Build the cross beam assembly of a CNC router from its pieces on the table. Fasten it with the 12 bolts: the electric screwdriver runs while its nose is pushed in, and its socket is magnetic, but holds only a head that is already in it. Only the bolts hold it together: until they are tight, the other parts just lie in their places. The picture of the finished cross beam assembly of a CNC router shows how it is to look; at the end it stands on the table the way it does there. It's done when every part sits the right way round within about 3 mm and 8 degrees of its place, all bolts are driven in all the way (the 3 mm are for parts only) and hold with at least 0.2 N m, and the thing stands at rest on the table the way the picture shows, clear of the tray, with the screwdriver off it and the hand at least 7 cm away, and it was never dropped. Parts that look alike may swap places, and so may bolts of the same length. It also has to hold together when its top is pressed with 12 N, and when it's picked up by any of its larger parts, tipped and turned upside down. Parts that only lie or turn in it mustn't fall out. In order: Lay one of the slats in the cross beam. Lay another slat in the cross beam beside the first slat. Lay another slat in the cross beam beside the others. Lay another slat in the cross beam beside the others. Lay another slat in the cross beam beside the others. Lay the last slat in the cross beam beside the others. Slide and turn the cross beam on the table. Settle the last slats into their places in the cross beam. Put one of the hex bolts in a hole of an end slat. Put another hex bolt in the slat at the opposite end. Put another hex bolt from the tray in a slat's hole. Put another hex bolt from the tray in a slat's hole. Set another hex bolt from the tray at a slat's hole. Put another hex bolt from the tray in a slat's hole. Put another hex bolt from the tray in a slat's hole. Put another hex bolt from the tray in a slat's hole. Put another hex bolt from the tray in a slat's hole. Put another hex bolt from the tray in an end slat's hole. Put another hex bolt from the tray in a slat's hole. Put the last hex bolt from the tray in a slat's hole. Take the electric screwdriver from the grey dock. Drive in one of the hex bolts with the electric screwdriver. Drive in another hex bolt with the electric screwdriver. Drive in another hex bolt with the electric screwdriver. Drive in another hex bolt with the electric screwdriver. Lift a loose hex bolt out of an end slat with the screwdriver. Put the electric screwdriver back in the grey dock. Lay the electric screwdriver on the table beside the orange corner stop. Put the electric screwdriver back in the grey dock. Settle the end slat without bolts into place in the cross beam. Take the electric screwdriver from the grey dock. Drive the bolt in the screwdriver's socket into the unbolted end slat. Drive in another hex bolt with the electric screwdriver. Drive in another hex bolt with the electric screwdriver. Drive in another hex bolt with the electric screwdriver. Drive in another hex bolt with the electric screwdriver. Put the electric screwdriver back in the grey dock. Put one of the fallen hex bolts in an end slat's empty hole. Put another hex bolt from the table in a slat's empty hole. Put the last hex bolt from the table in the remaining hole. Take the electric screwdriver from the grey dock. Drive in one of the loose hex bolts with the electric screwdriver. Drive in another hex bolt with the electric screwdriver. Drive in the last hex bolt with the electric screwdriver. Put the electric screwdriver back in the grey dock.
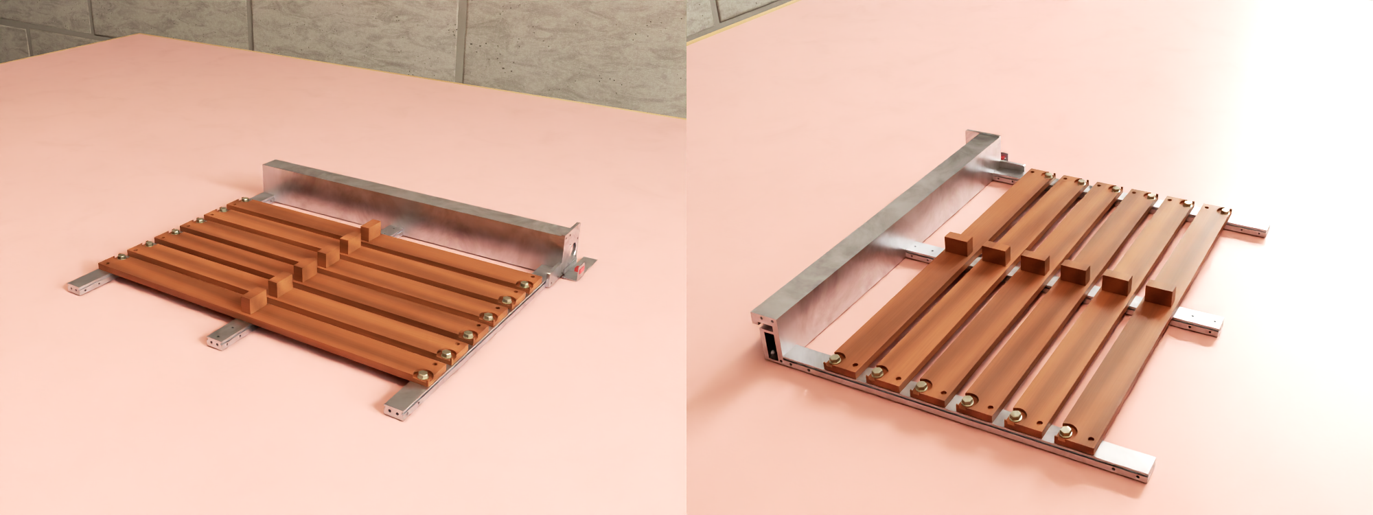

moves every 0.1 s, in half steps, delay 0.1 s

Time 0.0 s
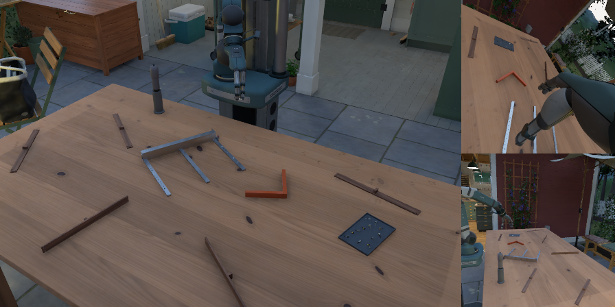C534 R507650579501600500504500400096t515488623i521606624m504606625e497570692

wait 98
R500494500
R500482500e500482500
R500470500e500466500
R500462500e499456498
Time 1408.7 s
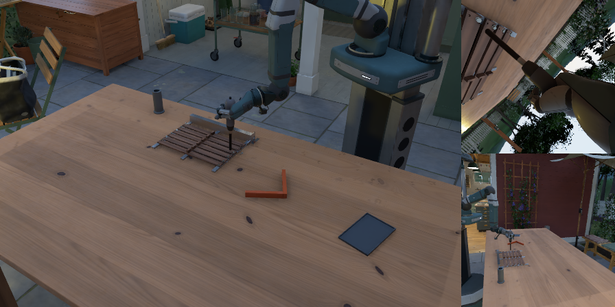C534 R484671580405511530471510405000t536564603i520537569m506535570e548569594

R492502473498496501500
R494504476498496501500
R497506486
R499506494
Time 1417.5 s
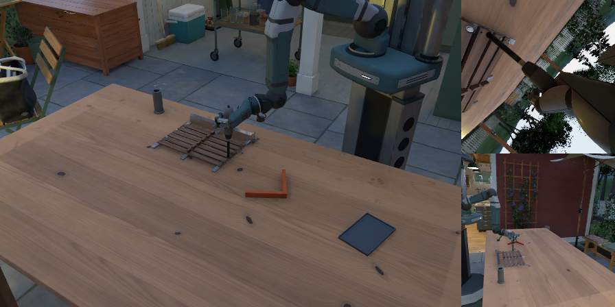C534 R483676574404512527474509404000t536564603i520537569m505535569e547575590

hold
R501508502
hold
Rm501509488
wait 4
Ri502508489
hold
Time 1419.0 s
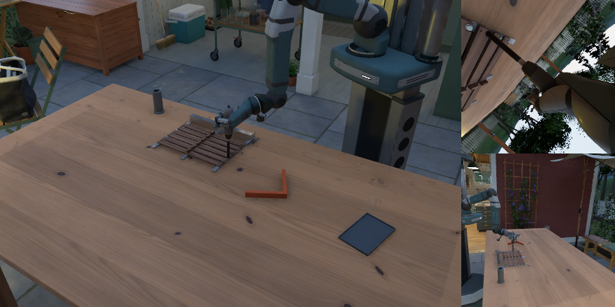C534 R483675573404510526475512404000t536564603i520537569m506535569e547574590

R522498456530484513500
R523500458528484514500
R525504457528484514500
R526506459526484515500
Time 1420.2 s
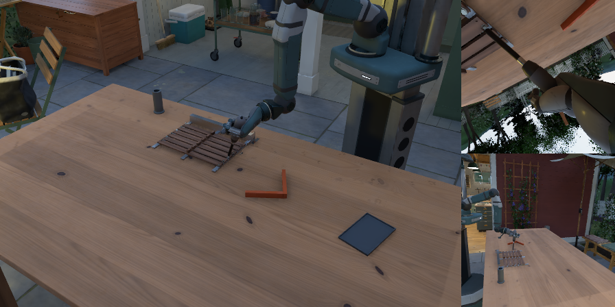C534 R490671558401488508487540409000t536564603i520537569m506535569e551574581

hold
hold
hold
R498494505499502498500
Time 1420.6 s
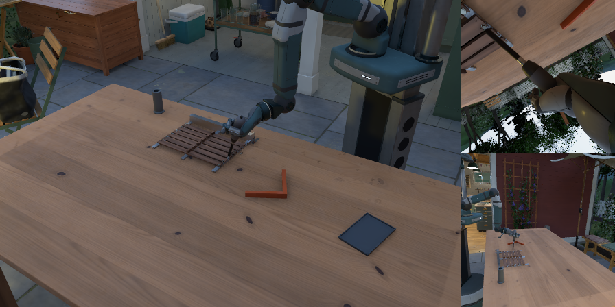C534 R490671558401488508487540409000t536564603i520537569m506535569e551574581

R493478517492506493500
R491466534484510491500
R490470553478514489500
R492482566475518488500
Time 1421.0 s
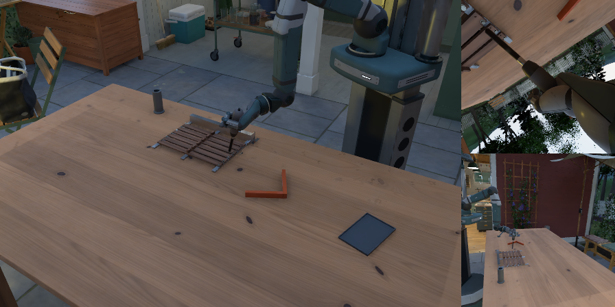C534 R489667563401493514484533407000t536564603i520537569m506535569e552569584

R494492574473520487500
R498498576474520489500
R504508575475520491500m500509489
R505514568477518492500
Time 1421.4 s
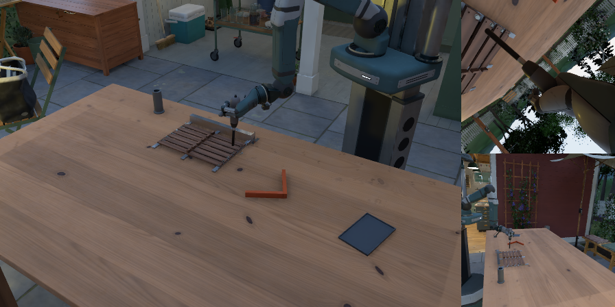C534 R488666579404506528473516405000t536564603i520537569m506535569e550566592

R505522543
R503522519497504499500
R501512506
R499504503
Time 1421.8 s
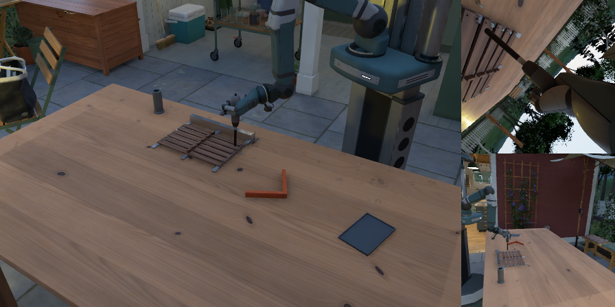C534 R489671587406510534467510406000t536564603i520537569m505536570e547569596

hold
R501498502499500498500m500508488
hold
hold
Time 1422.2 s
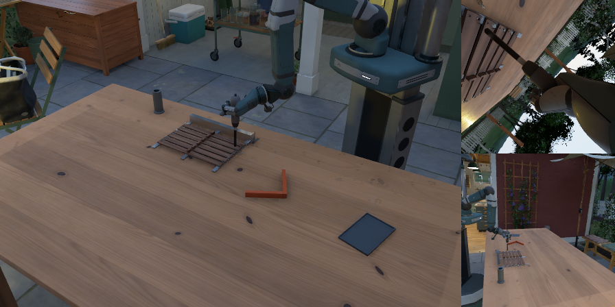C534 R489671587406510534467510406000t536564603i520537569m505535569e547570596

hold
hold
hold
Ri501508489
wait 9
Rm501508488
hold
hold
R500500496
R495502482497496499500
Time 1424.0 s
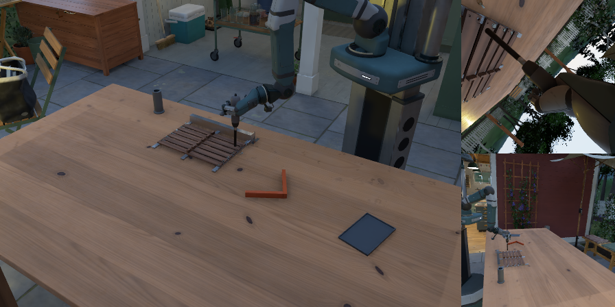C534 R489671587406510534467510406000t536564603i520537569m506535569e547570596

R491504471498494501500
R495506473
R498508483499496498500
R500508491m500508488
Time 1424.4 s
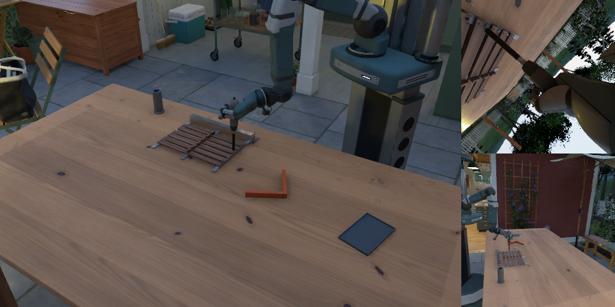C534 R488672582405510531470509405000t536564603i520537569m506535569e547571594

R500506496
hold
R500500500
hold
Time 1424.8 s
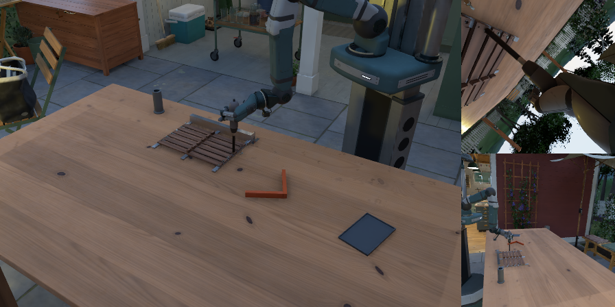C534 R487673581405510530470509405000t536564603i520537569m506535569e546573593

hold
hold
hold
hold
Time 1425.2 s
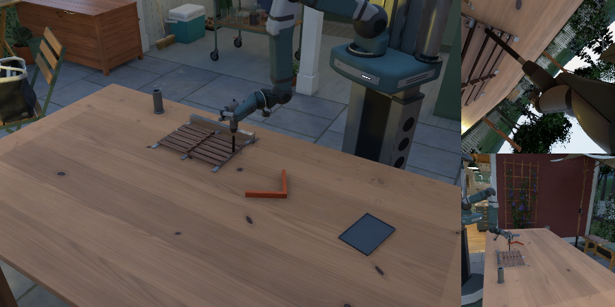C534 R487673581405510530470509405000t536564603i520537569m506535569e546573593

hold
hold
hold
hold
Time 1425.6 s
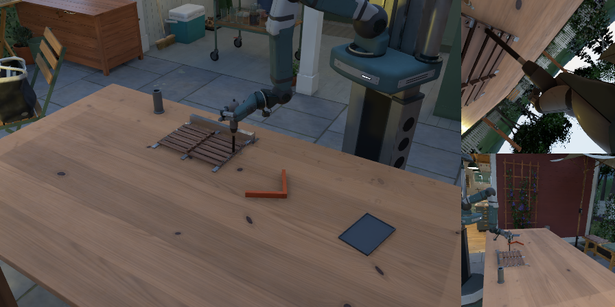C534 R487673581405510530470509405000t536564603i520537569m506535569e546573593

R496500502
R495500503
R493500499
R493500495i500508489
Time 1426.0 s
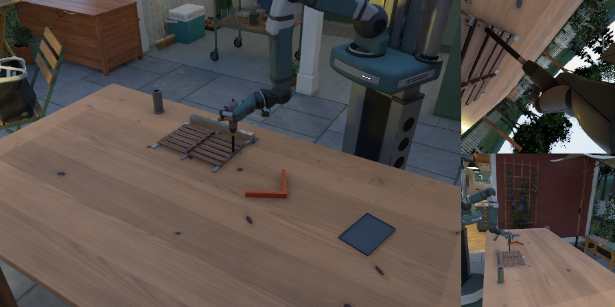C534 R486673582405510531470509405000t536564603i520537569m506535569e546573593

R497500490
R501498490500498500500
R505498493
R510500497
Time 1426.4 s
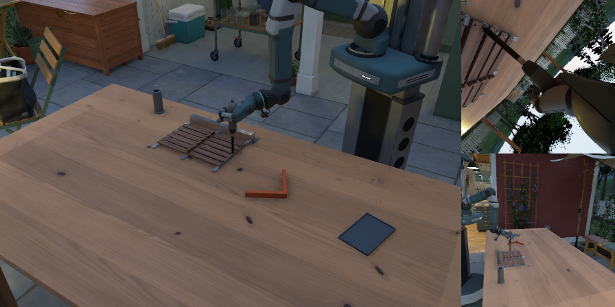C534 R486673580405510530471509405000t536564603i520537569m505535569e547573593

R509500504498500501500
R505500509
R499500507499502498500
R494498506
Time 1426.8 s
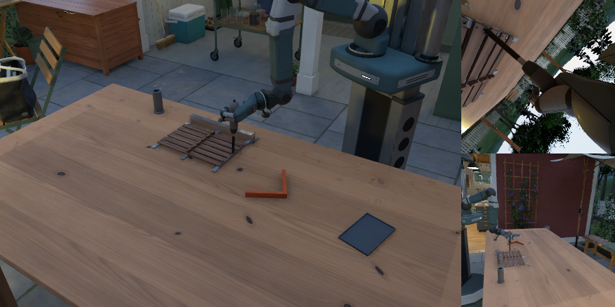C534 R487673581405510530471508405000t536564603i520537569m505535569e546573593

R495498498
R496498493
R500498496
R503500501500500500500
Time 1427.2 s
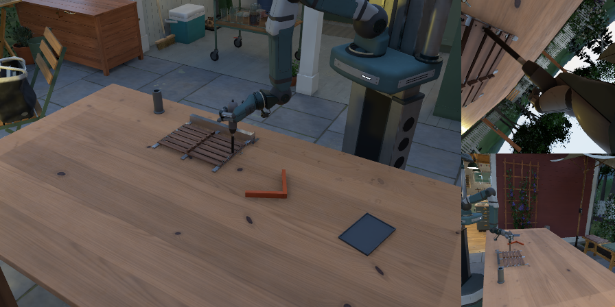C534 R486673580405510530471509405000t536564603i520537569m505535569e546573593

hold
hold
hold
hold
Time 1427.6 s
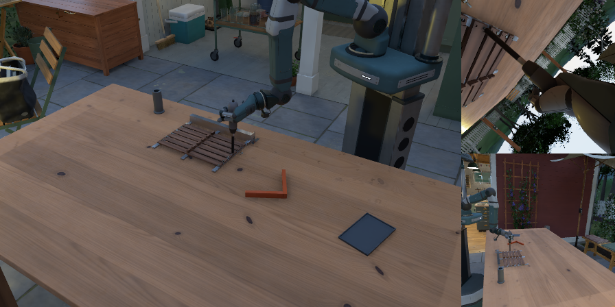C534 R487673581405510530471509405000t536564603i520537569m505535569e546573593

hold
hold
hold
hold
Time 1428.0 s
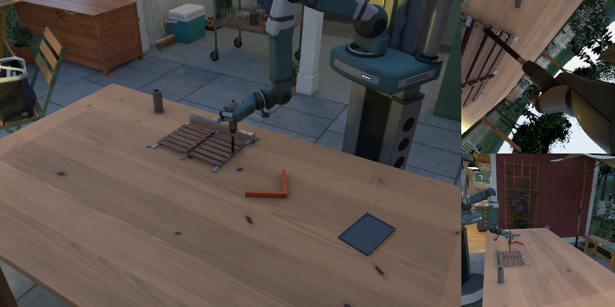C534 R487673581405510530471509405000t536564603i520537569m505535569e546573593

Ri501508488
hold
hold
R500502500
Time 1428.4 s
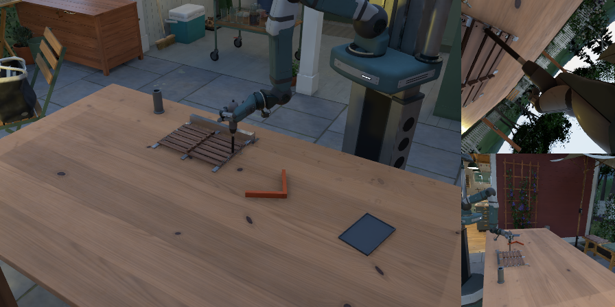C534 R487673581405510530471509405000t536564603i520537568m505535569e546573593

hold
Ri501508489
hold
R501504502
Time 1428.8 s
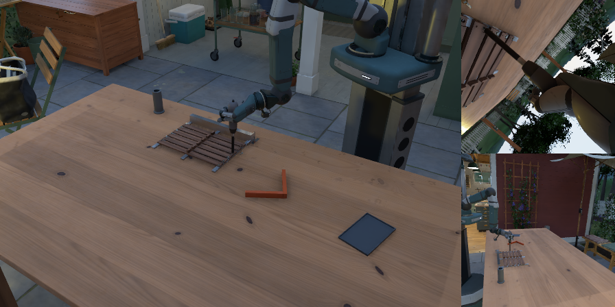C534 R487673581405510530471509405000t536564603i520537568m505535569e546573593

R500500500
R500498500
R500500500500500500500
hold
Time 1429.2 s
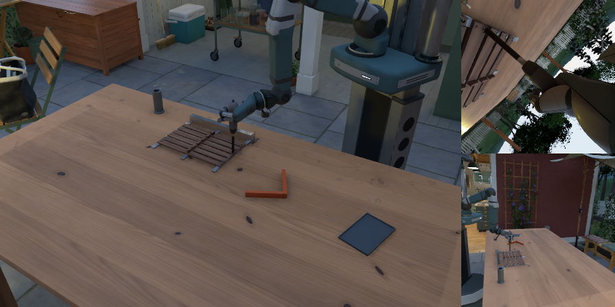C534 R487673580405510530471509405000t536564603i520537568m505535569e546573593

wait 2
Rm500509489
hold
R501500502
R503500501501500502500
R506500499
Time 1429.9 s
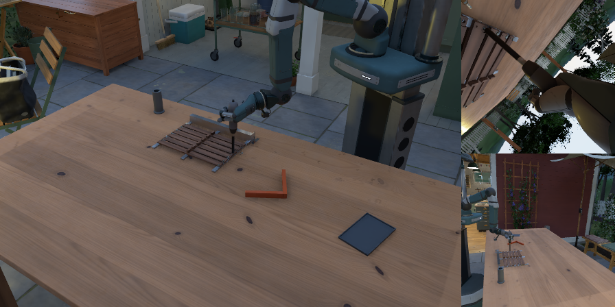C534 R487673581405510530471509405000t536564603i520537568m505535569e546573593

R506502499
R502502504
R497502506
R493502504
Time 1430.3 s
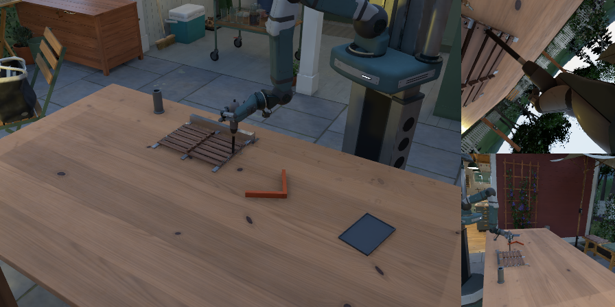C534 R487673581405510530471509405000t536564603i520537568m505535569e546573593

R492502498
R500500496i500508489
R507500496
hold
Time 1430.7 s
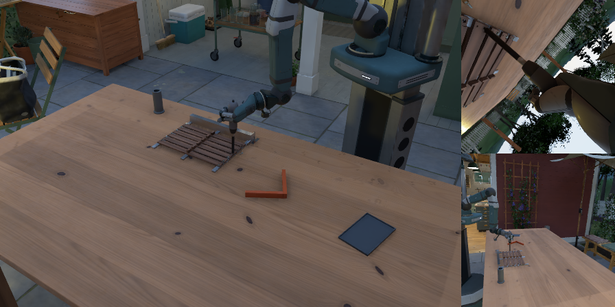C534 R487674581405510530471509405000t536564603i520537568m505536569e546573593

R500500500
R496500502m501508488
R498502501
hold
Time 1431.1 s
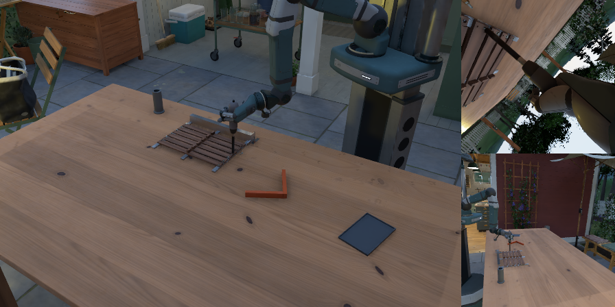C534 R487674581405510530471509405000t536564603i520537568m505535569e546573593

Ri501508489
hold
hold
hold
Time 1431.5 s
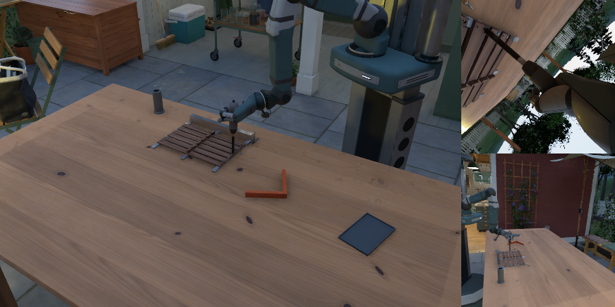C534 R487674581405510530471509405000t536564603i520537568m506535569e546573593

hold
Rm501509489
hold
hold
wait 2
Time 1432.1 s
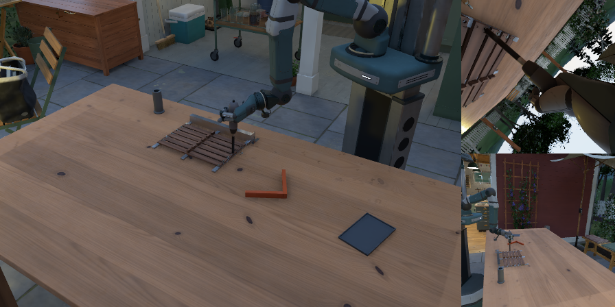C534 R487674581405510530471509405000t536564603i520537568m506535569e546573593

hold
hold
hold
Rm500509489
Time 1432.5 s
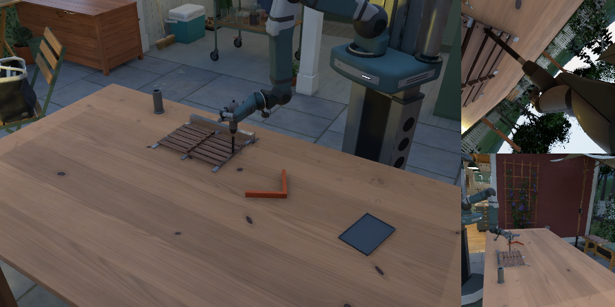C534 R487674581405510530471509405000t536564603i520537568m506535569e546573593

hold
hold
hold
hold
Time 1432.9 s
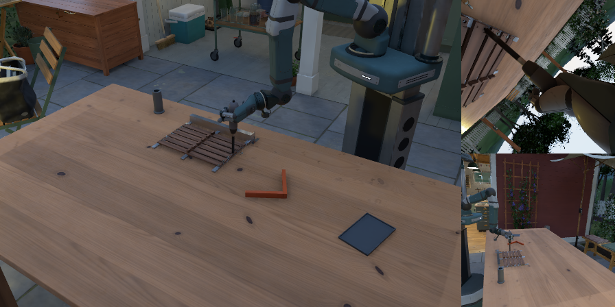C534 R487674581405510530471509405000t536564603i520537568m505536569e546573593

hold
hold
hold
hold
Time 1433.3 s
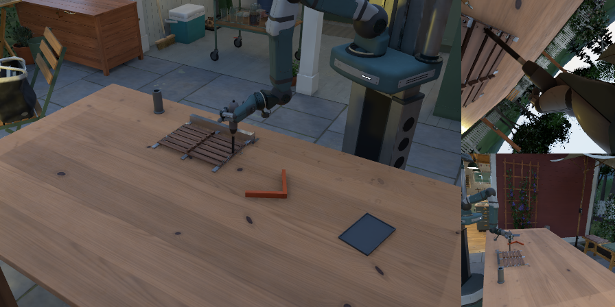C534 R487674581405510530471509405000t536564603i520537568m505536569e546573593

hold
R500504500
R500506500
hold
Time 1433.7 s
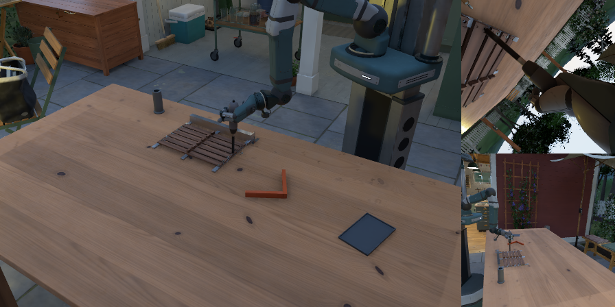C534 R487674581405510530471509405000t536564603i520537568m505536569e546573593

hold
R500504500
R500506500
hold
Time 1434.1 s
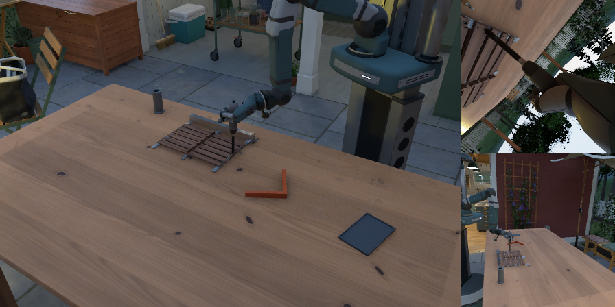C534 R487674581405510530471509405000t536564603i520537568m505536569e546573593

hold
hold
R501506502
hold
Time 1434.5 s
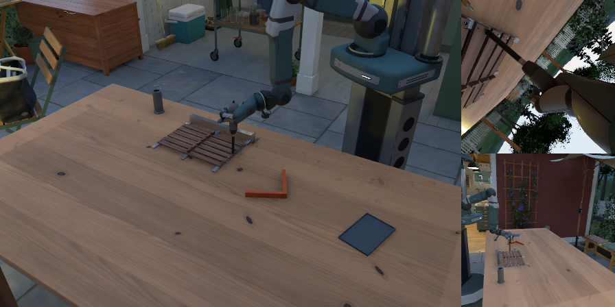C534 R487674580405510530471509405000t536564603i520537568m505536569e546574593

hold
R500506500m501508488
hold
hold
